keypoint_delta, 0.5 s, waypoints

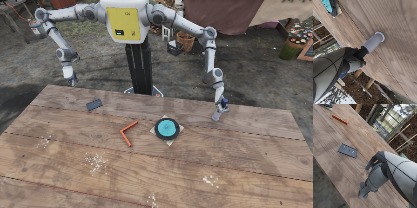R -651 766 831, 0 100 0, 19 0 -98, 27, tips 15 21 122, 17 81 124, 7 47 80, -11 44 71. L 458 729 551, 79 28 -55, 60 -49 63, 0, tips 24 -80 122, 25 -89 112, 5 -75 111, -13 -70 105. Base. Camera 870, -2 78 63, 100 2 0

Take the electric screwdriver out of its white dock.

R500500500499500504501500495t500499500i500500500m500500499r500500500 L502499499499500500499500500t504484487i500504500m500514482r500516479 B500500500
